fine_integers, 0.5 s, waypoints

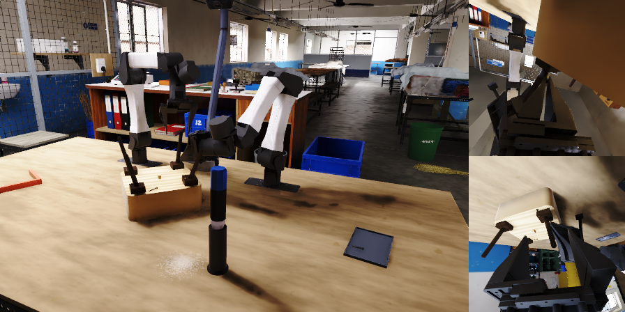R 178 -22 954, 41 26 -87, -62 78 -5, 74. L 239 36 875, -8 -99 -13, 100 -7 -5, 6. Camera 1135 604 1220, -88 -37 -30, -39 92 2
17795,-2199,95391,-8864,24900,1571,7439,23924,3636,87494,13406,13063,-12312,575

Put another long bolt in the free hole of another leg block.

17812,-2190,95401,-8837,24908,1590,7439,23866,3667,86808,13400,13024,-12244,0
